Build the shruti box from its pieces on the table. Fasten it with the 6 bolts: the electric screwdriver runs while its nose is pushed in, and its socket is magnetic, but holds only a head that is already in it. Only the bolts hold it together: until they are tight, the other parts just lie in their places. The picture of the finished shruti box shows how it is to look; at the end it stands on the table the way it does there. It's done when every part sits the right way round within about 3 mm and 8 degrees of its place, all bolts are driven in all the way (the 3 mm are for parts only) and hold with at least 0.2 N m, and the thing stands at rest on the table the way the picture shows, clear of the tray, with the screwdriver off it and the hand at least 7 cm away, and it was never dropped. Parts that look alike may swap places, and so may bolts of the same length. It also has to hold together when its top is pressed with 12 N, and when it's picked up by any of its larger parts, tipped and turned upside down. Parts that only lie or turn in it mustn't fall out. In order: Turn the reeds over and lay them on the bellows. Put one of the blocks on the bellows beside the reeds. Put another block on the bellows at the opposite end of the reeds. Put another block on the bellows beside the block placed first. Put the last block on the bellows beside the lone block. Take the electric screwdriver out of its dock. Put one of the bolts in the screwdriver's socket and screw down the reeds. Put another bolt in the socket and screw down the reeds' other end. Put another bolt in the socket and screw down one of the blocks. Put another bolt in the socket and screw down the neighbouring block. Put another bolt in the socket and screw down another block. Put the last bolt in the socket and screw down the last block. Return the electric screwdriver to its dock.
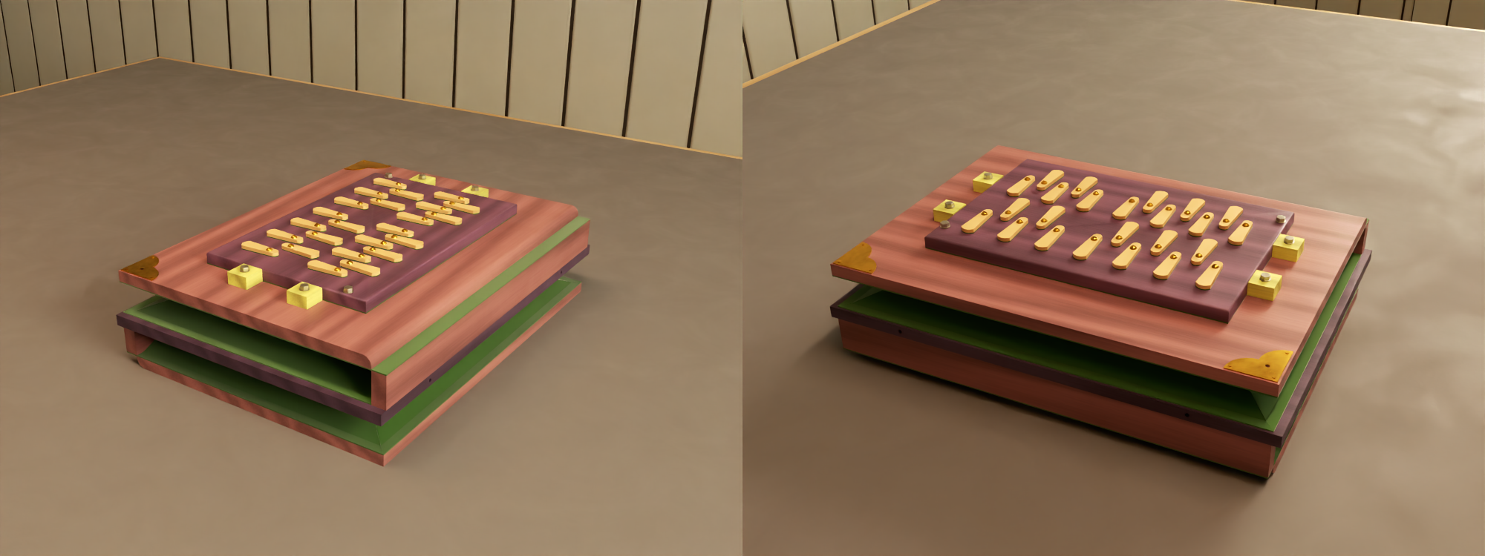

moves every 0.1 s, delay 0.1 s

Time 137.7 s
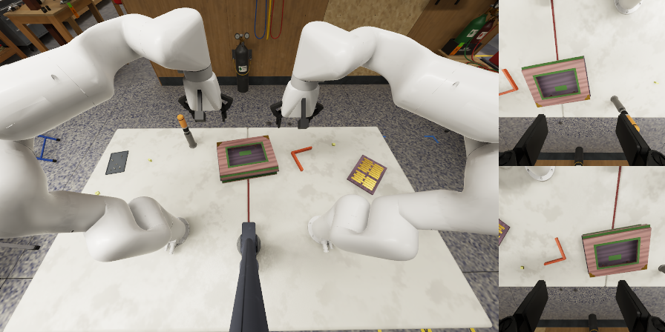C558 R538605360500600500400500499089e605557279 L465600361500600500400500499089e402555277

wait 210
R500500500500500500463
R504503500500504500500
R510506501499510499500
R520511502499519499500
R528517502499527498500
R534520502499533497500
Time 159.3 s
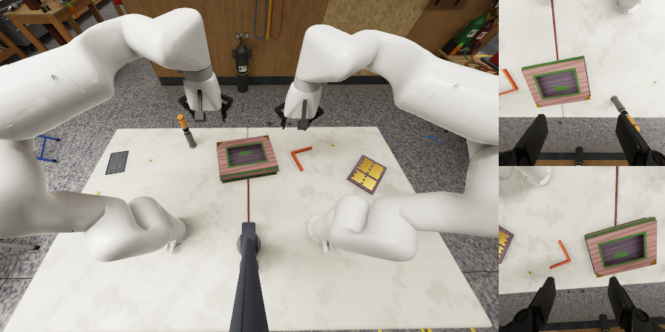C558 R542608360501600499401501514067e606558277 L465600361500600500400500499089e402555277

R535521501499535497500
R537521502500537497500
R537522502500537496500
R536522502500536496500
R538522502500537496500
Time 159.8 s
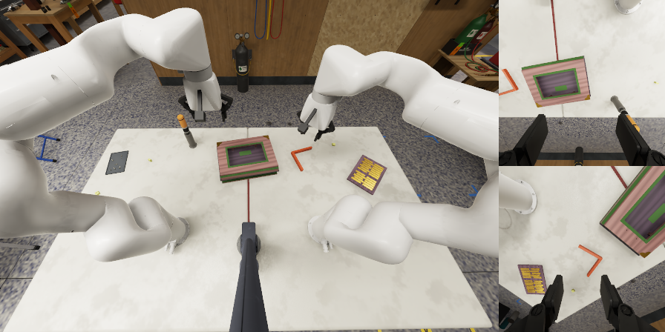C558 R561619361505600496431506572052e606559269 L465600361500600500400500499089e402555277

R536522501501536495500
R535521502501535495500
R536521502501536495500
R537521503502537495500
R535521502502535494500
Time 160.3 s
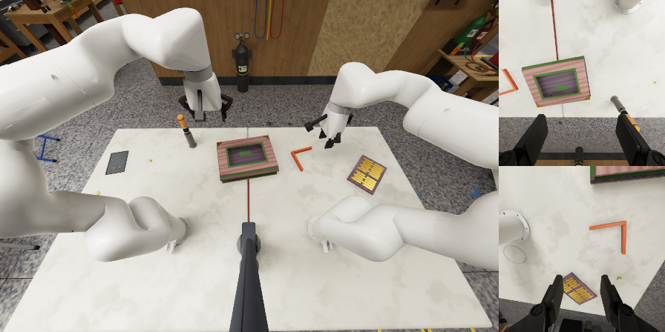C558 R582631362509599492495509599052e600559264 L465600361500600500400500499089e402555277

R535522501502535494500
R535521502503535493500
R537522503503536493500e491495510
R536522503503536493500
R535521501504535493500
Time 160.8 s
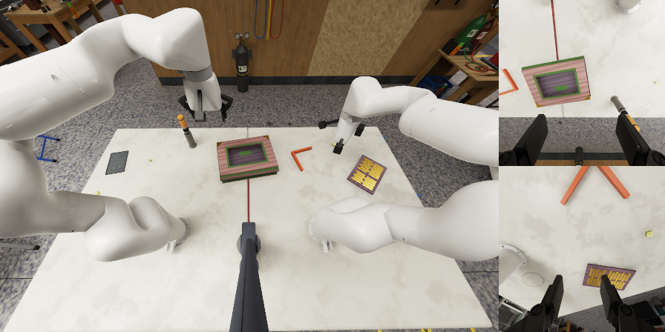C558 R601643364513598488559502580052e594556267 L465600362500600500400500499089e402555277

R536522501504536492500
R536521502504535492500
R535521503505535492500
R536521504505535492500
R537522503505536491500
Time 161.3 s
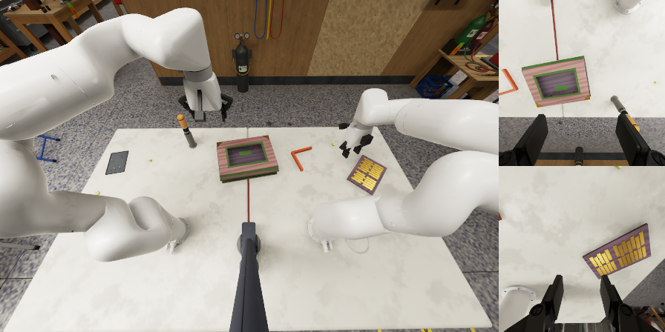C558 R620655365517597484596487526052e589554278 L465600361500600500400500499089e402555277

R536521502506535491500
R536521503506535490500
R535521503506534490500
R531519503506529491500
R527515502505525493500
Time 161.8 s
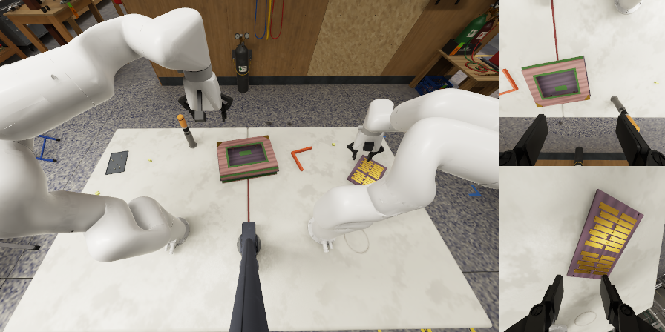C558 R640667366521596480587472459052e587554295 L465600361500600500400500499089e402555277

R516511502503516495500
R509507502502508497500
R502505501
R501503500
hold
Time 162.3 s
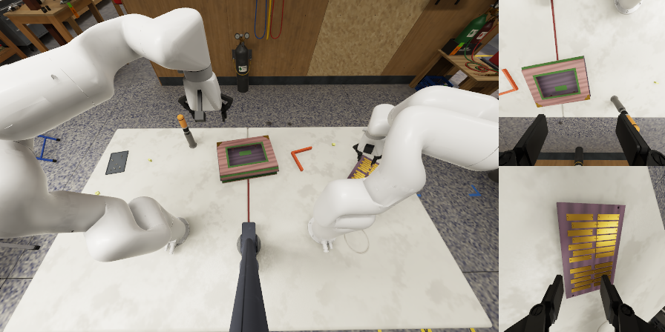C558 R649672367523595479570469436052e588556304 L465600361500600500400500499089e402555277

R500501500
hold
hold
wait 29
R500501500
R500505500
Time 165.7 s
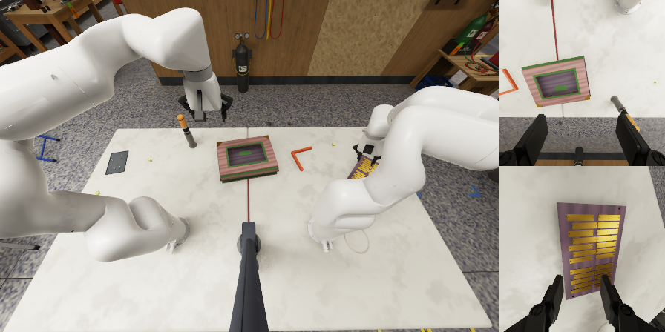C558 R649673367523595479571469437052e588556304 L465600361500600500400500499089e402555277

R500512500
R500521500
R501527501
R501525501
R501519501
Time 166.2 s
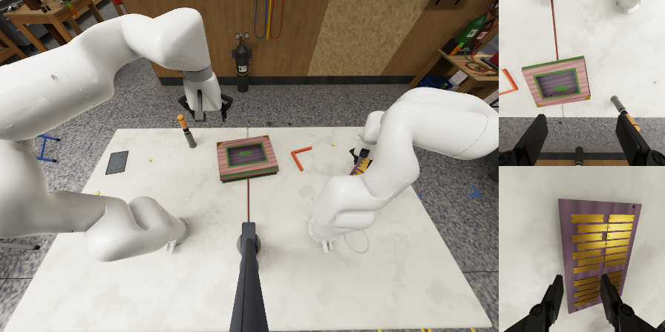C558 R649683367523595479571469437052e588558311 L465600362500600500400500499089e402555277

R501512501
R500509500
hold
R500501500
hold
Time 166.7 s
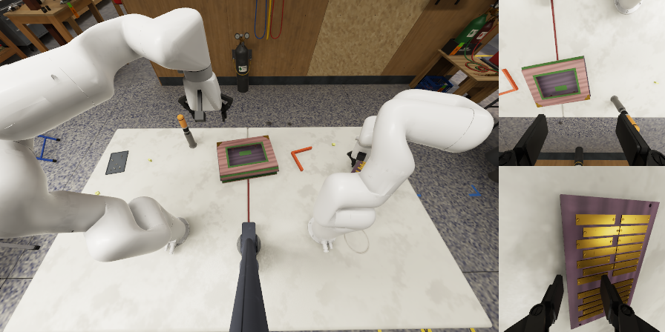C558 R649688367523595479571469437052e589560317 L465600361500600500400500499089e402555277

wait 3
R500502500
R500504500
R500504500
R500503501
R500503501
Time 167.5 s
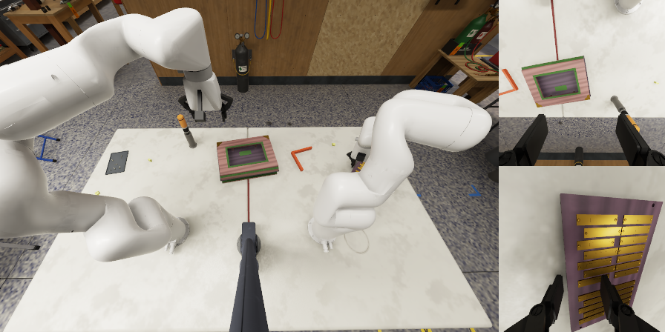C558 R649689367523595479571469437052e589561317 L465600361500600500400500499089e402555277

R500503500
R500500500
hold
hold
hold
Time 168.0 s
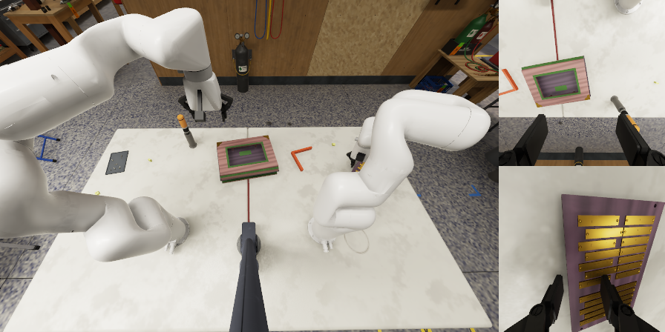C558 R649689367523595479571469437052e589561318 L465600362500600500400500499089e402555277

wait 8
R501500499
R503500497
R505500495
R506500495
R505499496
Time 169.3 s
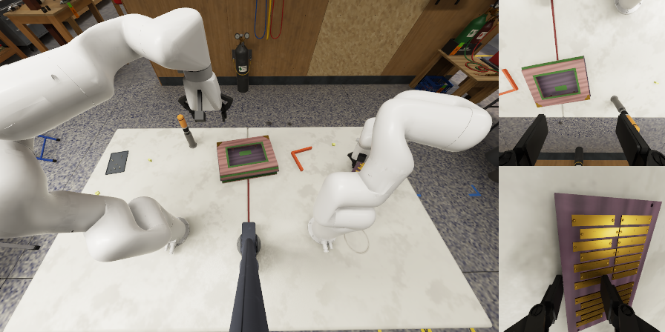C558 R650689366523595479571469437052e589561318 L465600361500600500400500499089e402555277

R505498495498500497500
R505498495495500494500
R504498496493500493500
R504497497493500493500
R505497496494500493500
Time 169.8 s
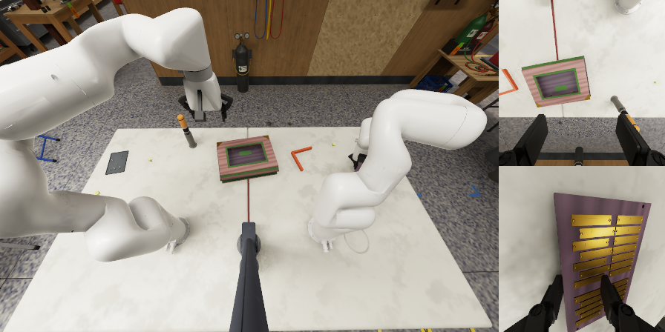C558 R652688364530591473568459439053e588561319 L465600361500600500400500499089e402555277

R503498497494500493500
R504498496493500492500
R504498497493500492500
R504498497493500493500
R504498497494500493500
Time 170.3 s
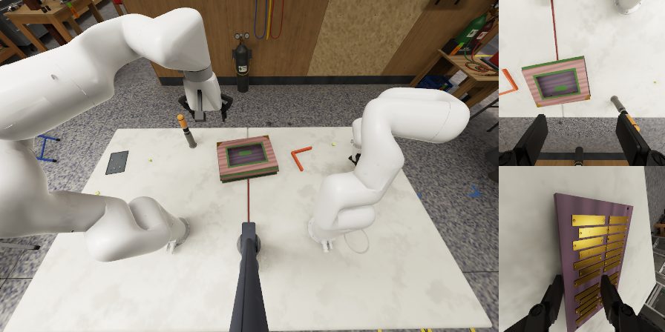C558 R654687362542583463562444445053e585563323 L465600361500600500400500499089e402555277

R504498497494500493500
R503497497494500493500
R503496496496500496500
R504494496
R505491496
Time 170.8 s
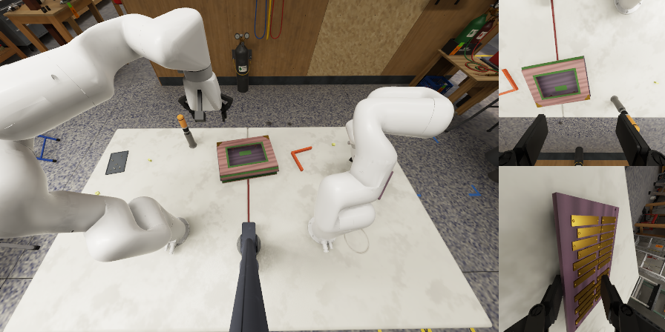C558 R656686361550575456556434450053e582565327 L465600361500600500400500499089e402555277

R505489496
R505486496
R505483495
R506482494
R507481493
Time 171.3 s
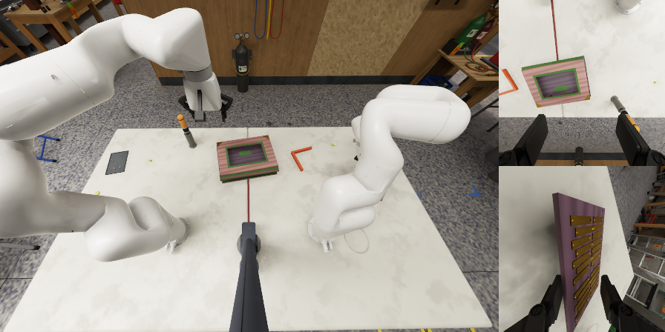C558 R659678358550575456556434450052e583562321 L465600361500600500400500499089e402555277

R508482493
R507484495
R506487495
R506490496
R505493497
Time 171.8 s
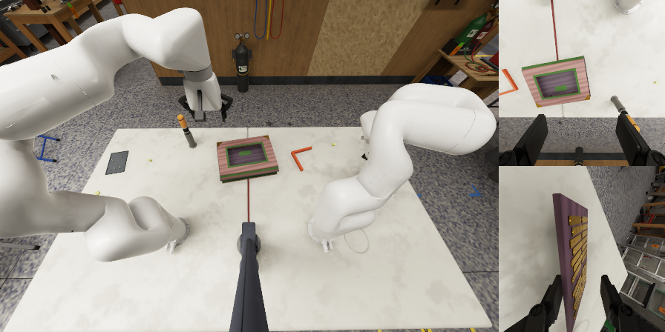C558 R663670355550575456556434451052e585558313 L465600361500600500400500499089e402555277

R503495498
R501497499
hold
R500500500
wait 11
R500500500500500499460
R500500500500500499460
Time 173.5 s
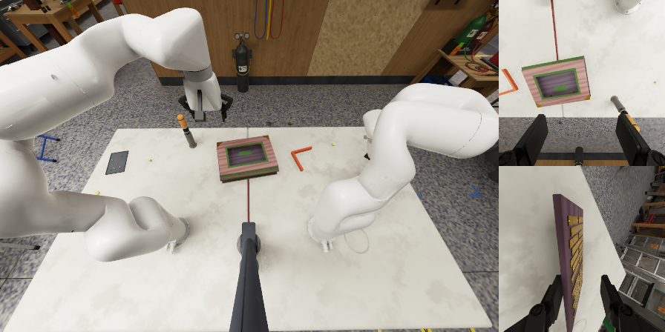C558 R664668354550575456556434451052e586558311 L465600361500600500400500499089e402555277

R500500500500500500460
hold
R501500500500500500460
R500500500500500500463
hold
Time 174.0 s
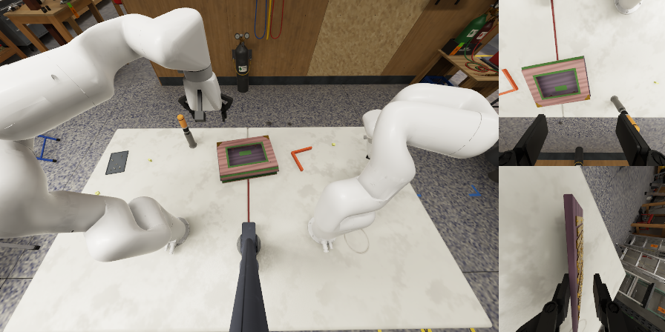C558 R664668354550575456556433451028e586558311 L465600361500600500400500499089e402555277

hold
hold
hold
hold
hold
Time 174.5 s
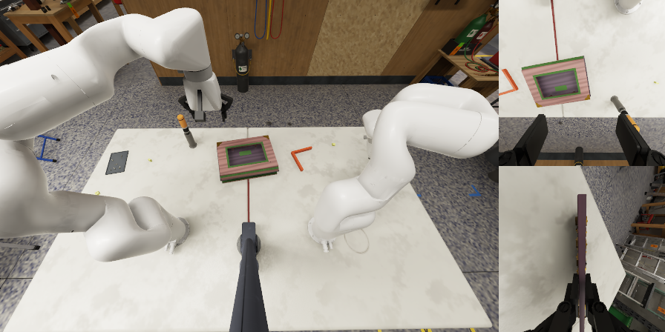C558 R664668354550575456556433451008e586558311 L465600361500600500400500499089e402555277

hold
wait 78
R500499500
R500493500
R500486500
R498478501500500501500
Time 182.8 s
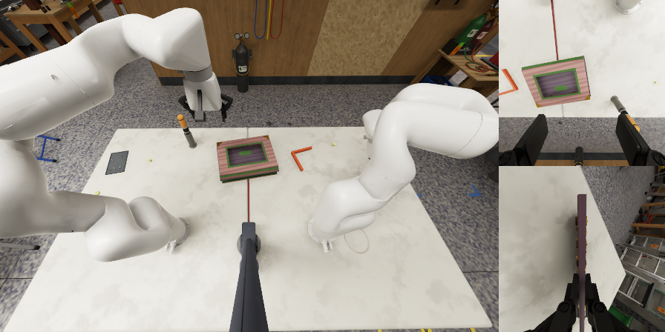C558 R664667354550575456556434451008e586557310 L465600361500600500400500499089e402555277

R494474501499500502500
R483475504499500507500
R469478506499499513500
R461479509500498517500
R458480509500498518500
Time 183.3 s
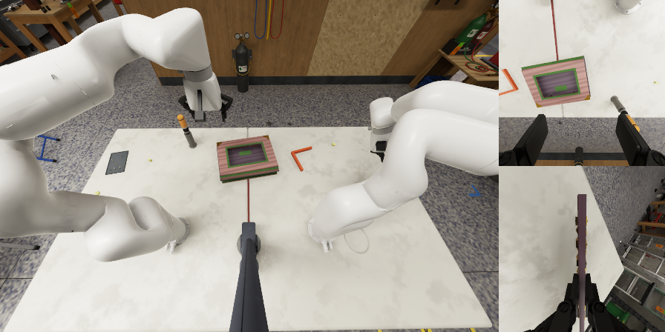C558 R656655355541580456564440451008e587555299 L465600361500600500400500499089e402555277

R457482509500497518500
R456484510500496518500
R456486510500495518500
R454488510500494518500
R454490509500494517500
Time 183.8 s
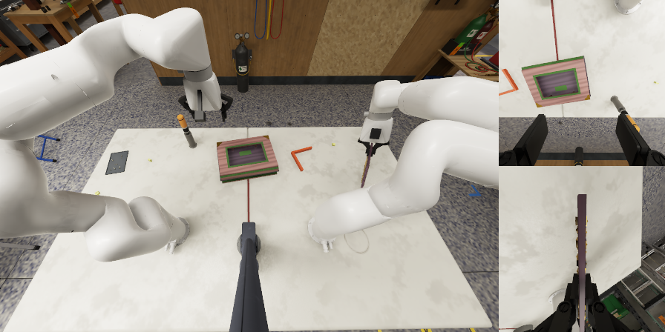C558 R633646360515590459583466456008e588554292 L465600361500600500400500499089e402555277

R454492510500494516500
R454492510500493516500
R453492509500493517500
R452492509501493517500
R453491510502493516500
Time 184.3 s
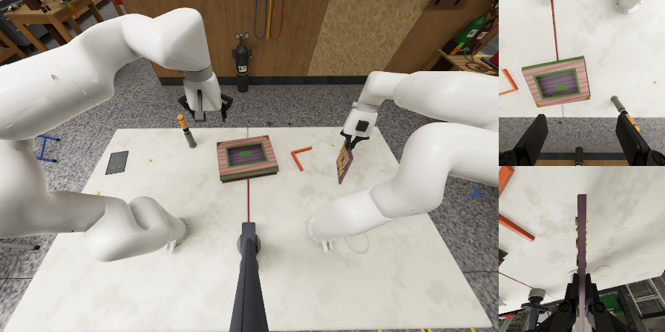C558 R608642365492591460594494467008e587554292 L465600361500600500400500499089e402555277

R453490509502493516500
R453489509502493517500
R453489509502493517500
R453490509503493516500
R453493509503494516500
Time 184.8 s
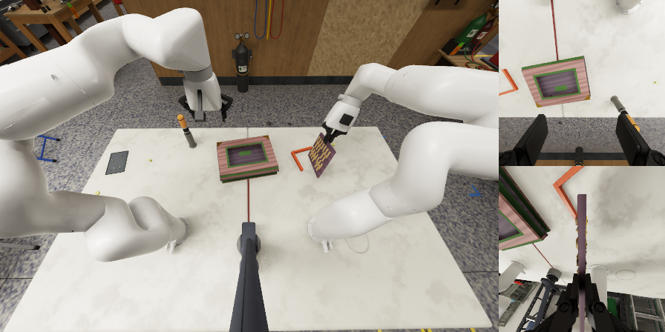C558 R583637370470587461595524480008e586554293 L465600361500600500400500499089e402555277

R453495510503494517500 L500501500500500500460
R453499510503494518500 L502506501500499499460
R452502509504494518500 L505513502501497497460
R453506509504495518500 L509524505502495495500
R454508509505496518500 L513533508503493493460
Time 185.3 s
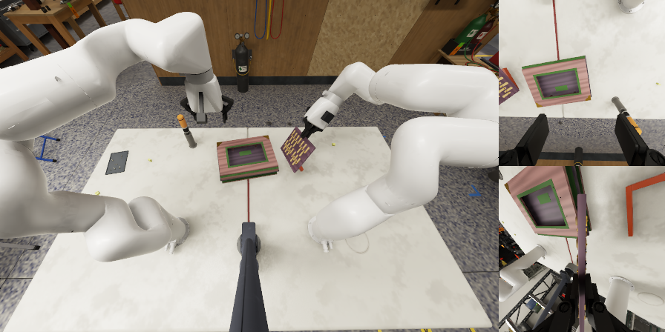C558 R558635375449577462585552494008e583554298 L466603362502600500400502497084e402555277

R456511509504496518500 L516541509503491491464
R455514508504496518500 L518543509503490490500
R456518508504497518500 L518545509502490490500
R459521508504499519500e482509525 L517545508502490489500
R461524508503500519500 L516545508502490489500
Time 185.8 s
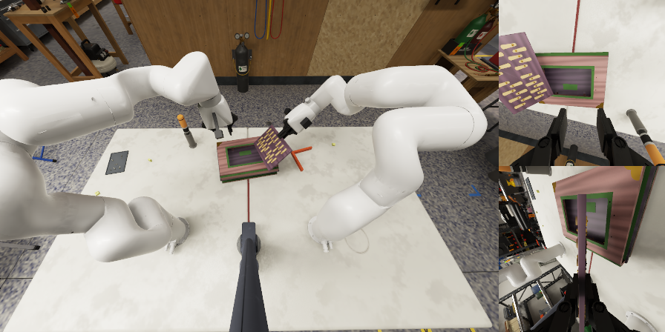C558 R534641379430561463564577506008e577556307 L475624367516599505403517481038e402555277

R463527508502500519500 L516544508502491490500
R466529508501501519500 L514537507502493491500
R469530507501501519500 L510528506502494493500
R477525505501501513500 L507516503502496495500
R485521503501501507500 L503510501
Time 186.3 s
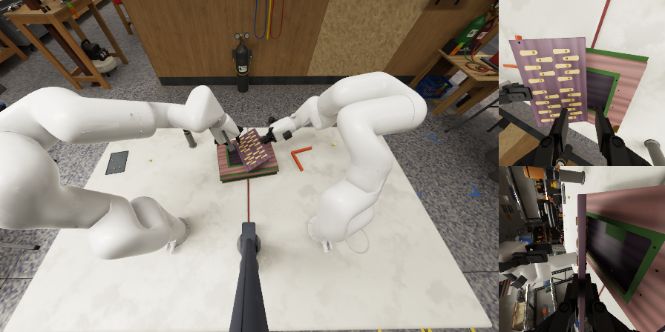C558 R515655383413535465534594510008e567565324 L482644371530595511411532468038e406554281

R492515502502501501500 L502505502
R497511501502501497500 L501504501500500500500
R498506500
R500503500500500499500
hold
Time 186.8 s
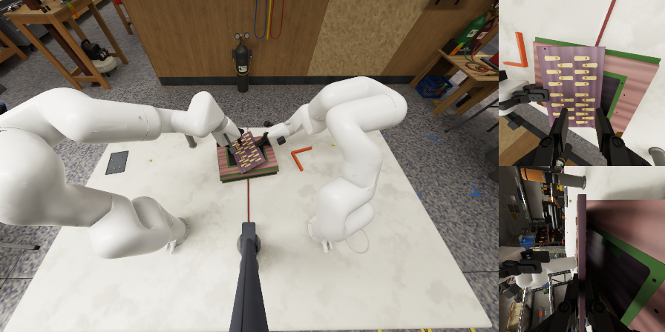C558 R510663384412534467531594512008e565568328 L483647371532594512412534467038e408554283

hold
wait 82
L501501500
L502505501
L504512502
L507522503500500501500
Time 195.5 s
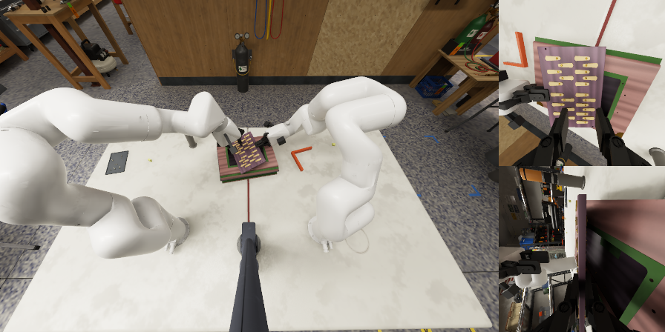C558 R510663384412534467532594512008e564569328 L484648371532594512412534467038e408553283

L510529503
L510529503500500501500
L508526504
L506518502
L503510501500500500500
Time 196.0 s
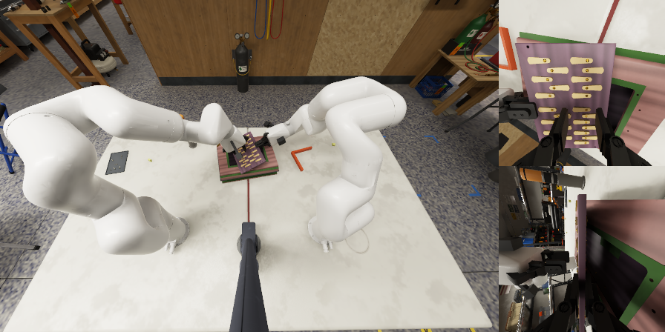C558 R510663384412534467532594512008e565569328 L488662373530595511412532466038e419554291

L503506501
L502506500
hold
hold
L500500500
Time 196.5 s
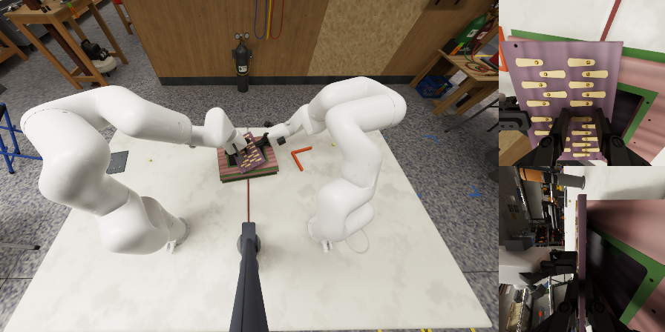C558 R510663384412534467532594512008e564569328 L489666373530595511412532466038e423554293

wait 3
L501502500
L501503501
L502504500
L501502501
L501503500
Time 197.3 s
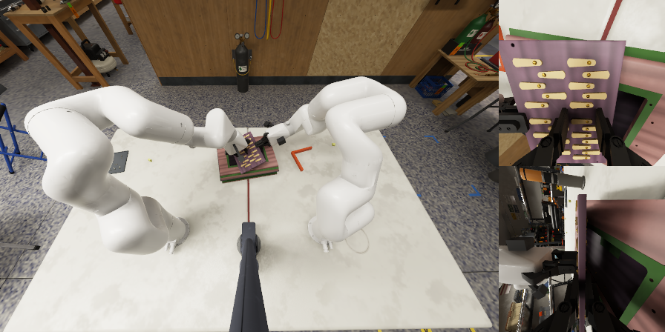C558 R510663384412534467532594512008e564569328 L490667374530595511412532466038e424554294

R500499500500500500500 L500500500
hold
hold
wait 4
L500500500500500500462
hold
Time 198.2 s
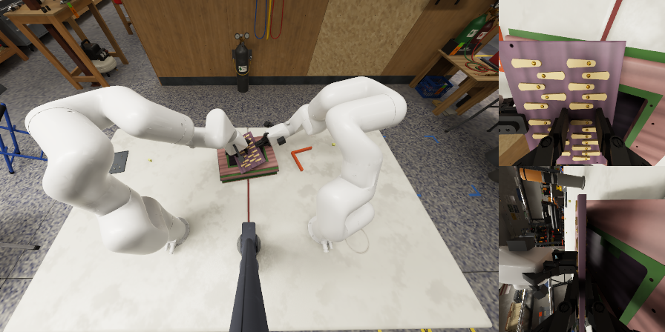C558 R510663384412534467532594512008e565568328 L490667374530595511412532466038e424554294

hold
hold
R500500500
hold
hold
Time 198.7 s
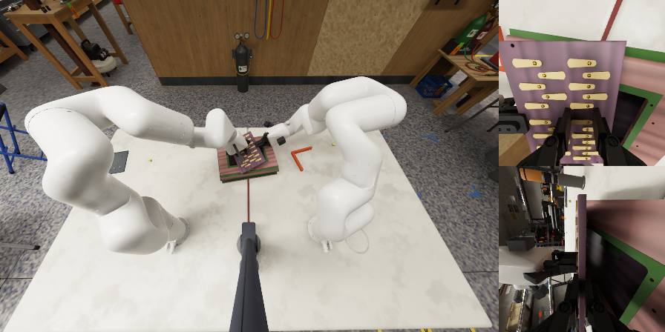C558 R510663384412534467532594512008e565568328 L490667374531595512412533466031e424554294

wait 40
R500500500500500500514
hold
hold
hold
hold
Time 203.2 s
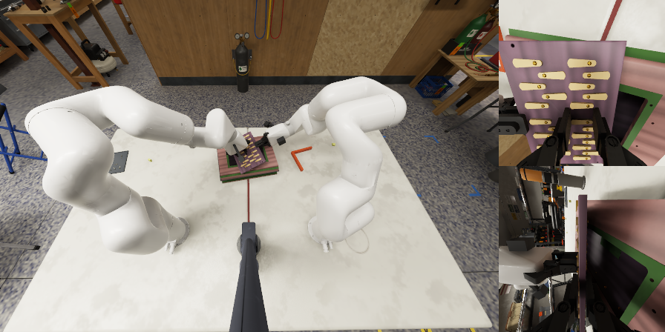C558 R510663384412534467531594512014e565569328 L490667374530595511411532466031e424554294

hold
hold
R505499502
R512496504
R516491507
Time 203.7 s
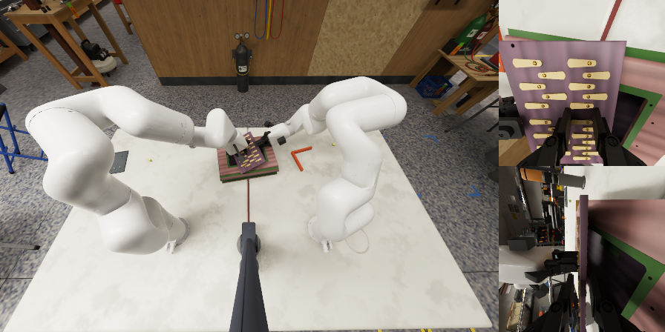C558 R511663385412534467532594512022e565569328 L490667374530595511411532466031e424554294

R515484506
R512473505
R510461504499500499505
R516460504495502493500 L500497500
R530468507490506485500 L500493500
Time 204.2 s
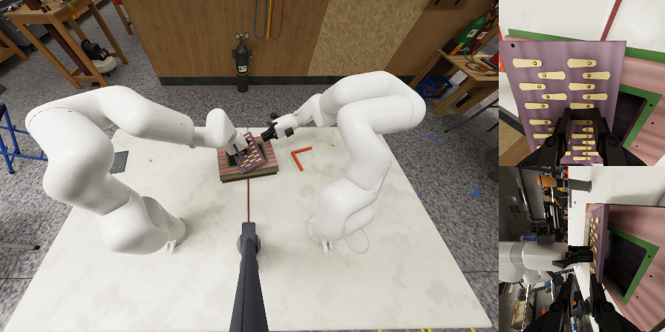C558 R518649387412535467533594510022e569565324 L490667374530595511411532467031e424554294

R542479510486510479500 L501490501500498499500
R547491511484513476500 L503490502499496500500
R552497512483516474500 L503494501497493501500
R553498513483518473500 L503497501496489501500
R552501512485519474500 L503499501495485501500
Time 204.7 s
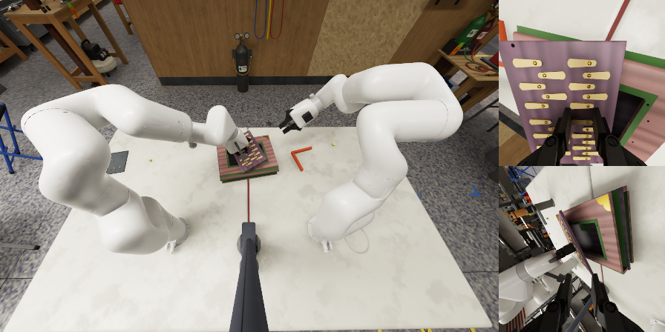C558 R543641393425560473566571474027e575559315 L490664374528595510414530458031e423554293

R552505512487520474500 L504500500494482501500
R550510511488521476500 L505499500494481502500
R549514512490522476500e497501501 L505500500494481503500
R550520511491523477500 L506500500495481503500
R546522511493523478500 L505501499495480503500
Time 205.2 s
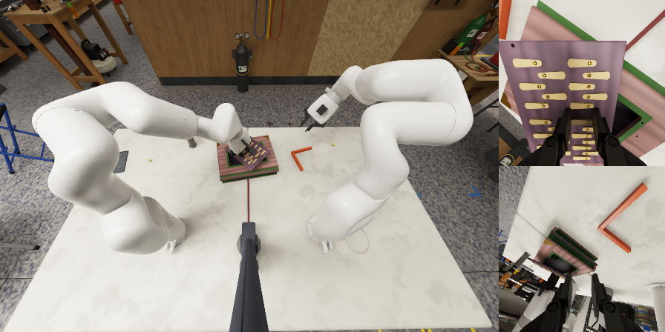C558 R571646399449584482569527433027e577558313 L493665374521598508433520428031e426555295

R546527510495523480500 L505501500495480502500
R542530510497522482500 L505500500495480502500
R543532510498523482500 L504501499495480503500
R541531510500523482500 L505500500496481504500
R541532510501523483500 L505501500496480504500
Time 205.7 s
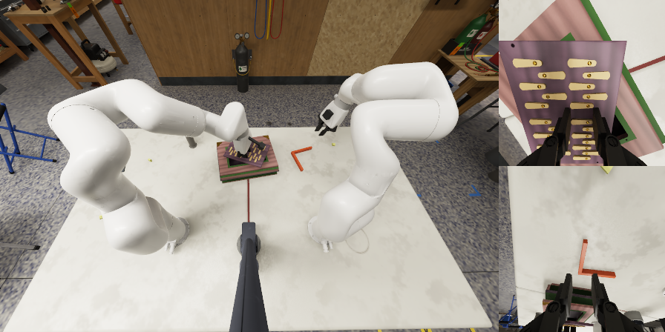C558 R596661405475597492538502408027e574560318 L495666374513599505465509407031e430556297

R541532509502523484500e485512518 L505501500497480504500
R536528508503520486500 L504500501497480504500
R530523507503516489500 L504500500497480504500
R519516505502511493500 L504500500498482503500
R508511502501505496500 L504501500499485503500
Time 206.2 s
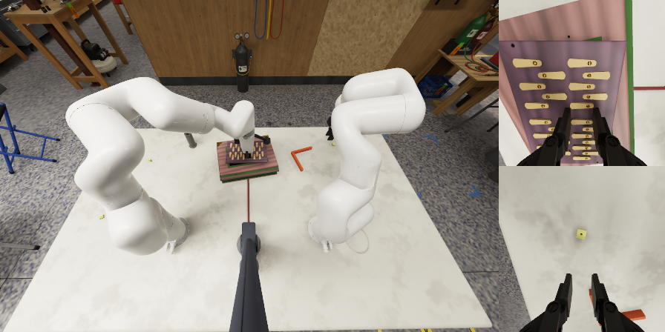C558 R615675409498600499502499400027e568566327 L498666373504600501503501400031e435557300

R502506501 L502501501500489503500
R500506499 L502501500500493502500
R500503500501500500500 L501502500500496501500
L501504500
L500504500
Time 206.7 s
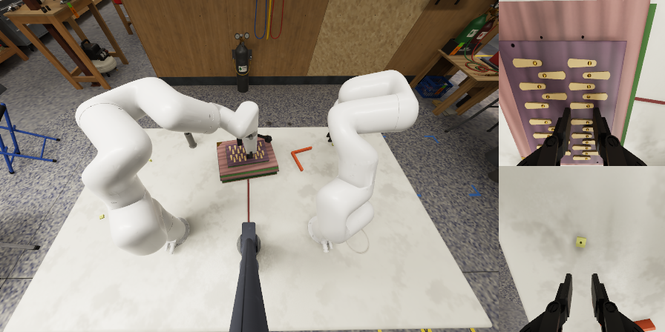C558 R616678410500600501499501400027e567568329 L499668374500600500518500402031e438558301

L500504500500500500500
hold
hold
hold
hold
hold
